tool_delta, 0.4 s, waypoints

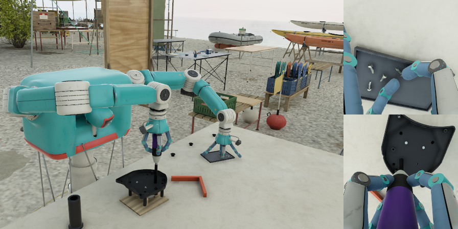R -33 464 971, 1 100 0, -26 0 97, 28, tips 0 -22 120, 20 0 119, 0 19 119, -21 0 119. L 282 662 1344, -1 100 0, -5 0 -100, 11, tips 0 12 111, 91 0 113, 0 -12 111, -90 0 114. Base. Camera 675, 1 32 95, 100 -5 0

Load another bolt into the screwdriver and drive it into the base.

R501500504500500500485t500525484i466496475m500470479r535496472 L503499513500500500501t500500500i504500496m500501500r495500496
